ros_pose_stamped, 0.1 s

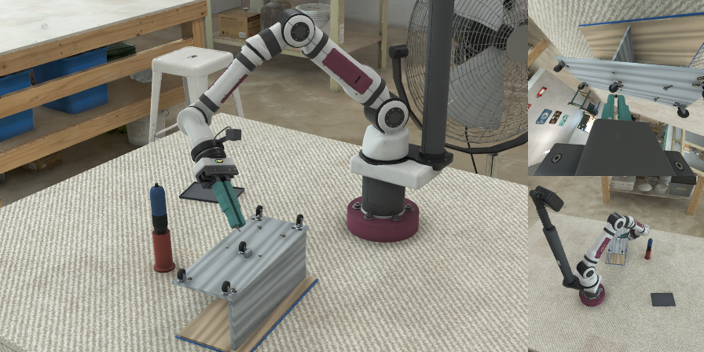R 437 -81 176, 33 70 -63, -94 18 -28, 6. Camera 1475 824 887, -71 -57 -41, -61 79 -3
pose: {position: {x: 0.4372, y: -0.0812, z: 0.1765}, orientation: {x: -0.618, y: 0.659, z: 0.161, w: 0.398}}
gripper: {position: 0.0061}

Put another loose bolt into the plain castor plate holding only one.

pose: {position: {x: 0.4530, y: -0.0770, z: 0.1802}, orientation: {x: -0.724, y: 0.594, z: 0.119, w: 0.329}}
gripper: {position: 0.0037}
